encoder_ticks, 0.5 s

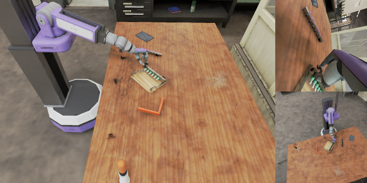R joints 17 77 29 34 -32 -93, 685 -145 817, 43 -43 -80, 74 67 3, 0, tips 15 34 122, 15 64 122, 7 33 70, -8 29 64, -17 31 56. Torso joints 598. Base. Camera 660 -1154 1655, -2 66 -75, 100 3 0
2241,2923,29,2434,1688,989,0,15,34,122,15,64,122,7,33,70,-8,29,64,-17,31,56,598,0,0,2048

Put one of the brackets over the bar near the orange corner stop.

2238,2910,34,2425,1699,999,0,16,45,118,17,52,119,7,32,70,-8,29,63,-16,30,57,598,0,0,2048
